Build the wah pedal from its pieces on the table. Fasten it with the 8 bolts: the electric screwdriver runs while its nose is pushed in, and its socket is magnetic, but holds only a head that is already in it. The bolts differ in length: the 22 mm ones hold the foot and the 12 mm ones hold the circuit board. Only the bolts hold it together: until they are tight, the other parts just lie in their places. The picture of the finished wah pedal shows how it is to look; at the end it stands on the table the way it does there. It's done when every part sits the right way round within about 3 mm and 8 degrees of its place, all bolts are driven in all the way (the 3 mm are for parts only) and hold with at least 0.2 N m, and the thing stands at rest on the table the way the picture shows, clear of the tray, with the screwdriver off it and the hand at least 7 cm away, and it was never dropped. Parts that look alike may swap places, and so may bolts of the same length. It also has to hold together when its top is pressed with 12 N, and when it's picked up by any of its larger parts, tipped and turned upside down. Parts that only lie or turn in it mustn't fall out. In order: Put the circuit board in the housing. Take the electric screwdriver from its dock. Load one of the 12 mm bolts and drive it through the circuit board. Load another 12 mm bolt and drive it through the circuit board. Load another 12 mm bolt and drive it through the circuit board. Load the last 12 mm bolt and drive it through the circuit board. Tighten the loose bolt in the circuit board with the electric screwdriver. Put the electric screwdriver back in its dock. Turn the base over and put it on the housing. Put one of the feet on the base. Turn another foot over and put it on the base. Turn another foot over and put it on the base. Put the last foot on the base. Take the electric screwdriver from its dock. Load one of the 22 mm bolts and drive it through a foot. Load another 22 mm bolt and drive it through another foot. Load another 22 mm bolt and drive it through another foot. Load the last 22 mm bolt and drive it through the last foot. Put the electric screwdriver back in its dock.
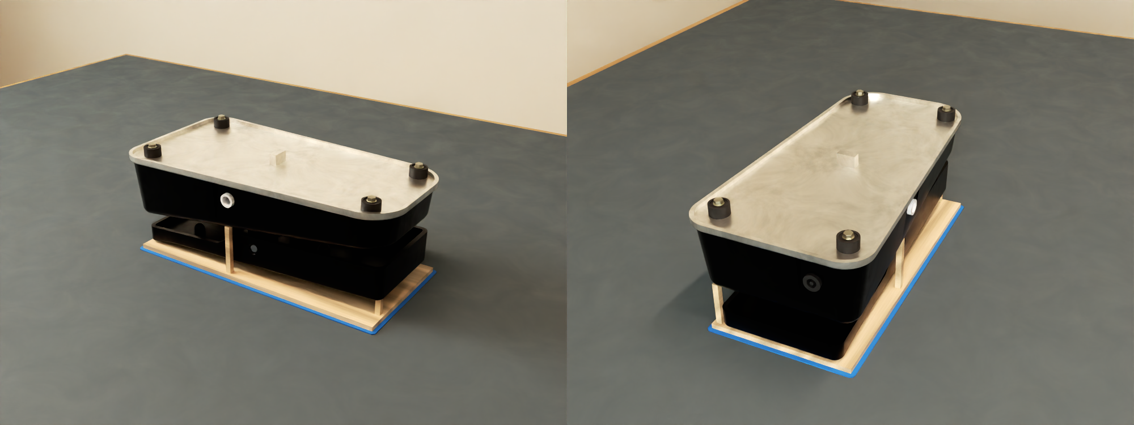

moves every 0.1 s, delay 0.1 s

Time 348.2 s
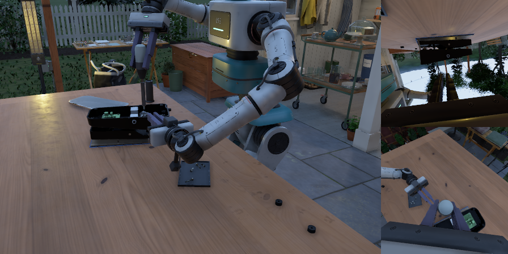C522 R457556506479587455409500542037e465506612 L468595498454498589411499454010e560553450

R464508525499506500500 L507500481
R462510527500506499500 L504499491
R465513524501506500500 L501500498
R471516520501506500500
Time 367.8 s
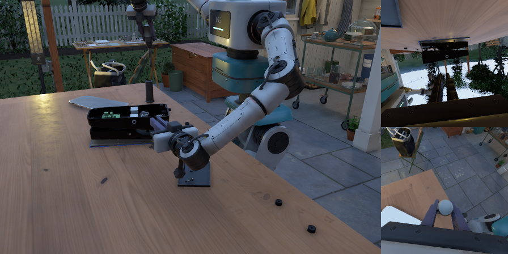C522 R451556655517585550596498472037e483488682 L471595490454499589411499454010e560552450

R496528508499515503500
R496525504499510502500
R497520501500506501500
R499513500
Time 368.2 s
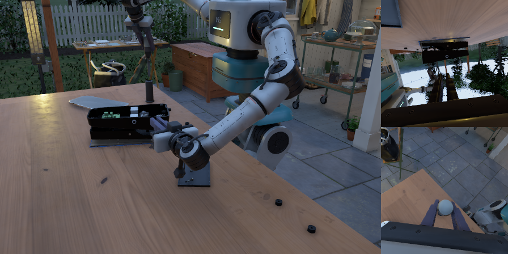C522 R450567658522586546590500456037e482493684 L471595490454499589411499454010e560552450

R500506499
hold
hold
hold
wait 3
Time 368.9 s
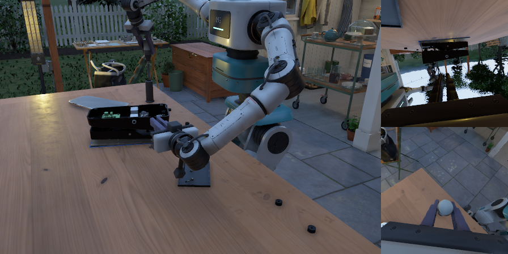C522 R450569658522586546590500456037e480494684 L471595490454499589411499454010e560552450

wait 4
R500500500
R500503499499500501500
R501508499
R501517500e496513504
R501526500
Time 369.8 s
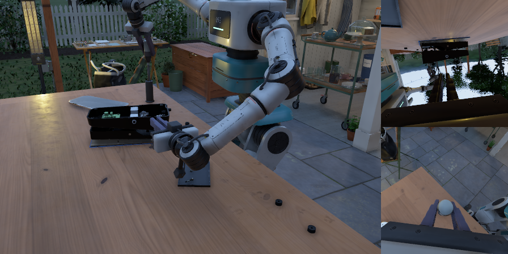C522 R450572658521587545590501456037e480495685 L471595490454499589411499454010e560552450

R500533499499500500500e492522503
R499535499e491524503
R499535500e492524503
R499531500e493521502
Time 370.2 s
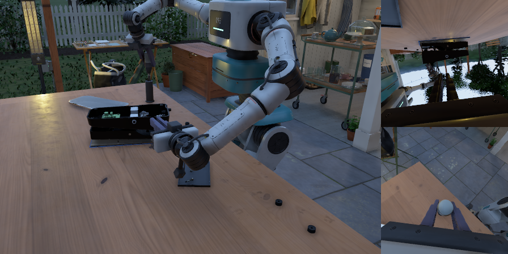C522 R450589657522587544590500456037e476507686 L471595490454499589411499454010e560552450

R499524500
R500516499
R501509500
R501505500
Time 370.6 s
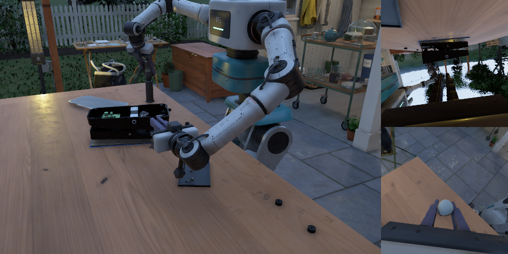C522 R450597658521587544590500456037e474511686 L471595490454499589411499454010e560552450

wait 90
R501501501500500499540
R501500501500500499540
R501500501500500499540
R501500501501500499540
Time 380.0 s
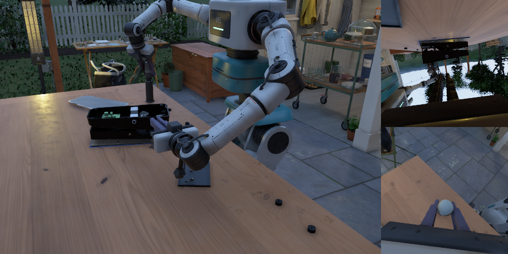C522 R450598657521587544590501456037e474511686 L471595490454499589411499454010e560552450

R501501501501500500540
R500500500500500500500
hold
hold
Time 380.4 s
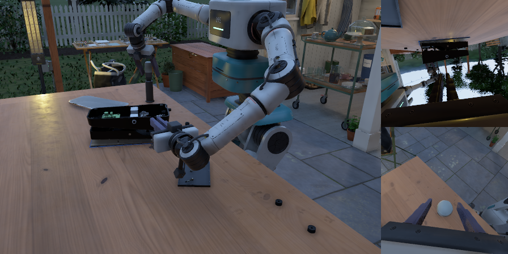C522 R450598658521587544590500456081e474511686 L471595490454499589411499454010e560552450

hold
R499497498
R498492496
R496487493
R494482490
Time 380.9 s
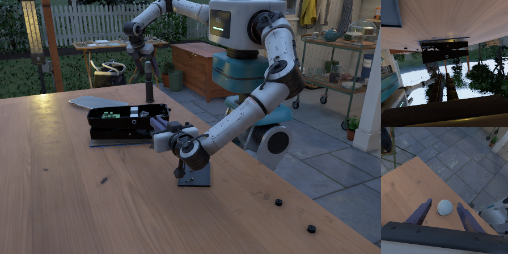C522 R450596657522587544590500456081e474511686 L471595490454499589411499454010e560552450

R493476487500501500500
R493474486499502500520
R492479486497505501500
R489486486495509502500
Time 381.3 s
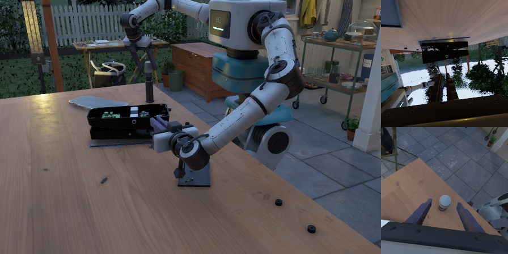C522 R447586652522587543589500454081e473507682 L471595490454499589411499454010e560552450

R486495489493514503500
R482504492490518503500
R478513494488521503500
R473518495487523504500e502510506
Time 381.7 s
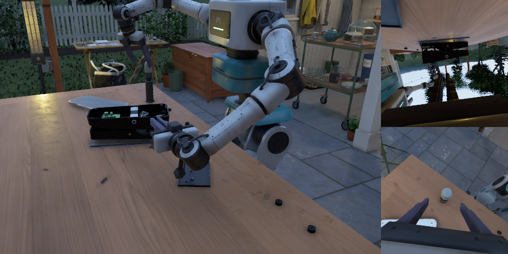C522 R441584647526592529578497438101e473507682 L471595490454499589411499454010e560552450

R470520496487525505500
R468520496487525505500
R468522497488525505500
R467524499488525505500
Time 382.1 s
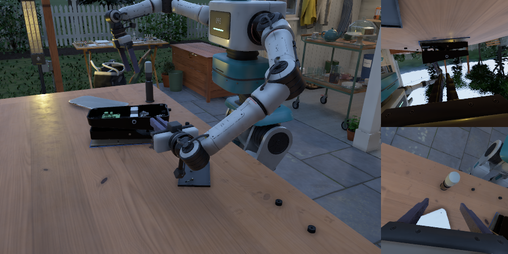C522 R427593645525597497547485413101e473514685 L471595490454499589411499454010e560552450

R465525500487525505500
R464525501488526506500
R464524501488526506500
R466523500488526505500
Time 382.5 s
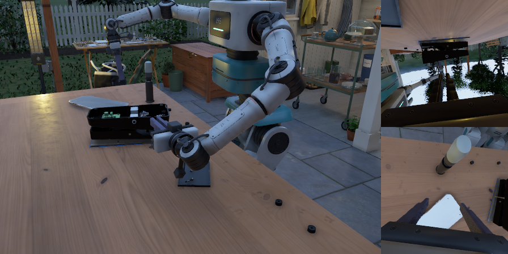C522 R414603645514596475517473405101e473520686 L471595490454499589411499454010e560552450

R467522501488526505500
R469521502489525506500
R473518501490524506500e506511507
R477515499490523505500
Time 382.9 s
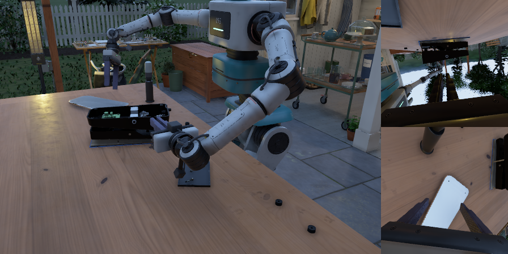C522 R399612645494590457484456412101e473528688 L471595490454499589411499454010e560552450

R480513499491520505500
R485511499493516504500
R492505498496509502500
hold
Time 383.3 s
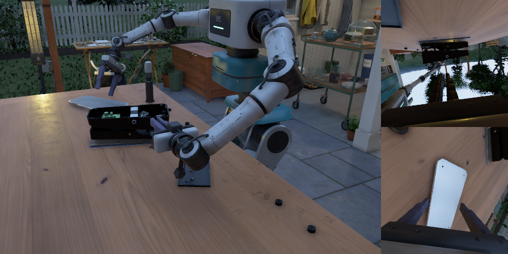C522 R390618645475583450462444426101e475532690 L471595490454499589411499454010e560551451

R500500500
hold
hold
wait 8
R499502499
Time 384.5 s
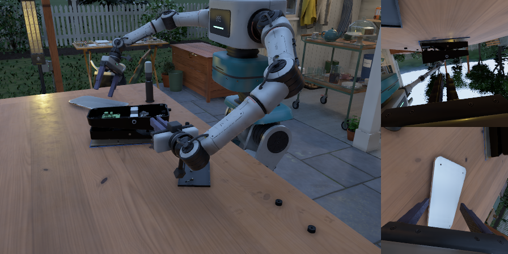C522 R390618645473582450461443428101e476532691 L471595490454499589411499454010e560551451

R499505499
R500509499
R500511500
R499510499
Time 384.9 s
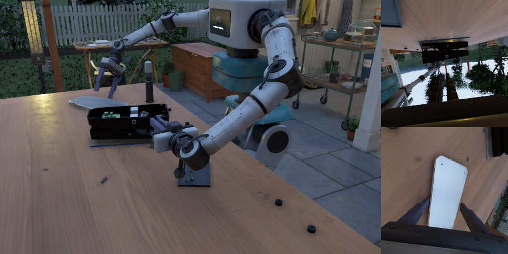C522 R390621645473582450461443428101e475534690 L471595490454499589411499454010e560551451

R499508498
R498504497
R498502496
R497502494
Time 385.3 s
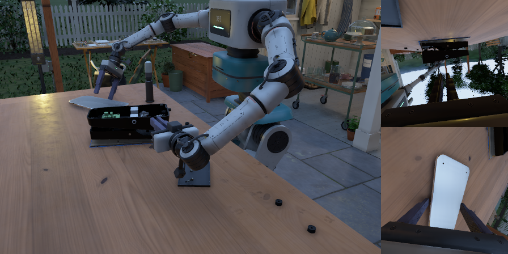C522 R389623644473582450460443428101e474535688 L471595490454499589411499454010e560551451

R497501494
R498500495498500502500
R500497497495500503500
R500495498491499504500
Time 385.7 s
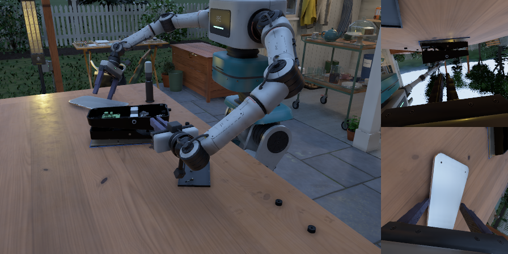C522 R388623643472582450461442428101e474535688 L471595490454499589411499454010e560551451

R500494500488500506500
R500493501486500508500
R501493501486500508500
R500495501486500508500
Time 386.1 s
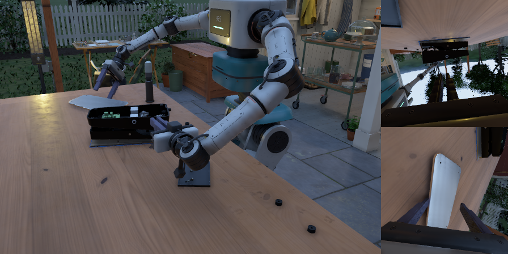C522 R389620642464566434469425442101e479541693 L471595490454499589411499454010e560551451

R501495501486500507500
R501495502486500507500
R501495501486500508500
R500497500486500508500
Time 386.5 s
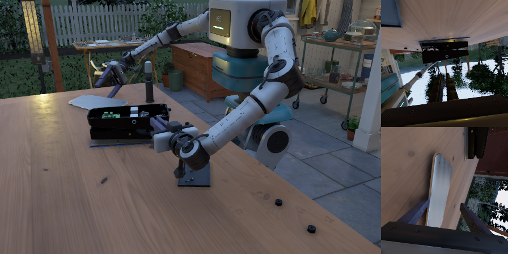C522 R389618643458549423477413457101e482547693 L471595490454499589411499454010e560551451

R499497499487500507500
R498498497489500506500
R498499495493500504500
R498499494496500502500
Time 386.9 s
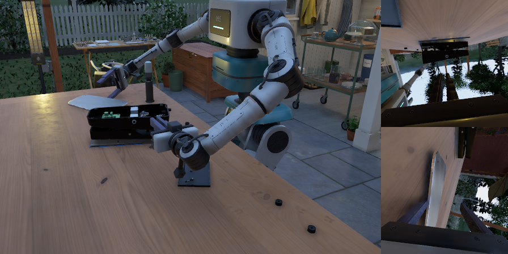C522 R388617643454530416486405474101e482556689 L471595490454499589411499454010e560551451

R497499494
hold
hold
hold
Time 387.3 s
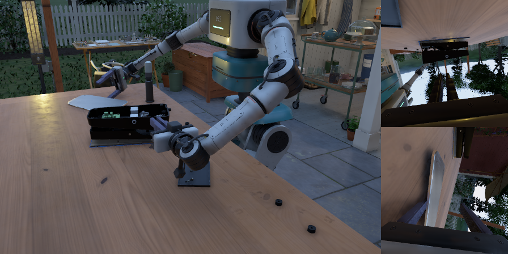C522 R388617641454528416487404475101e481558687 L471595490454499589411499454010e560551451

R499499499500500500475
hold
hold
R500500500
hold
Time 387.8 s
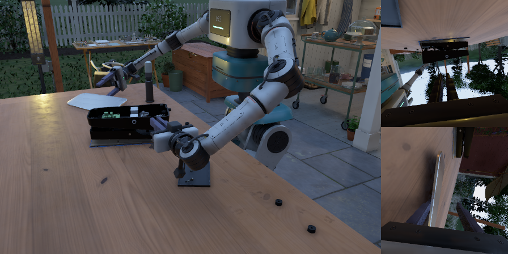C522 R387617641454528416487404475076e481558687 L471595490454499589411499454010e560551451

hold
R500499500500500500476
hold
hold
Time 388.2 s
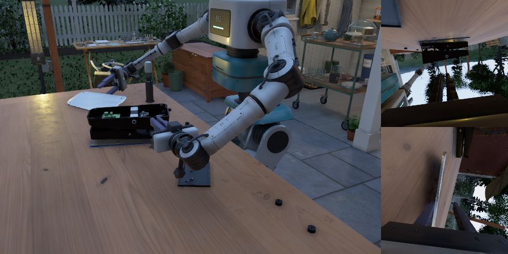C522 R387617641454528416487404476052e481558687 L471595490454499589411499454010e560551451

hold
R501500500500500500476
hold
R500500500
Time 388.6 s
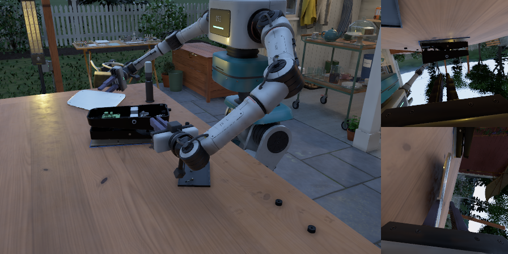C522 R388617641454528416487404476029e481558687 L471595490454499589411499454010e560551451

hold
hold
R500499500500500500471
hold
R500499500
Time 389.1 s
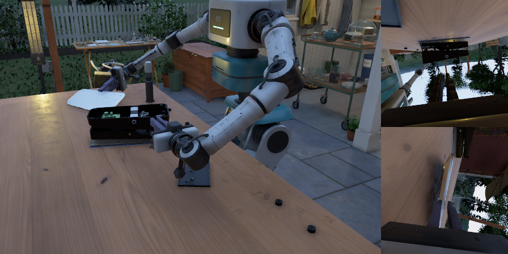C522 R387617641454528416487404476008e481558687 L471595490454499589411499454010e560551451

hold
hold
R500496500
R500492500
R500485501
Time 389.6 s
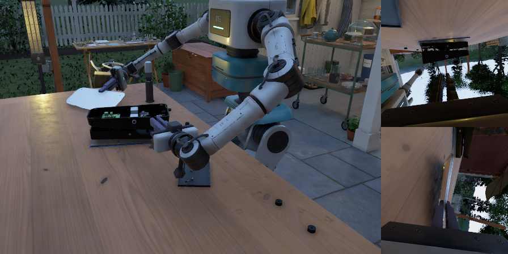C522 R388617641454528416486404475007e481558688 L471595490454499589411499454010e560551451

R500479501
R500477501498500501500
R500478499
R500480499498500502500
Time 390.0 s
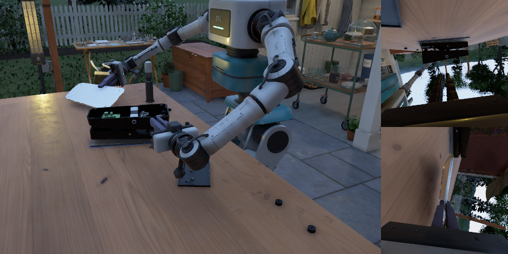C522 R387609641454529416486404475007e484552693 L471595490454499589411499454010e560551451

R501483500
R501489500
R500495500
hold
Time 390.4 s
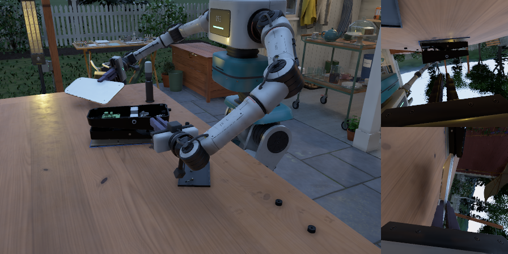C522 R387604641454528416487404475007e485549695 L471595490454499589411499454010e560551451

hold
hold
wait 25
R501498499499500499500
R502497498501500498500
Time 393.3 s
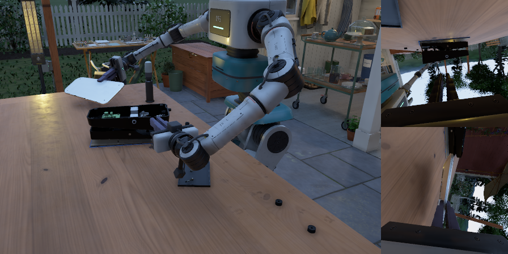C522 R387604641454528416487404475007e485550695 L471595490454499589411499454010e560551451

R503495498503501495500
R504493497504502492500
R505491496505502490500
R508491494507503487500
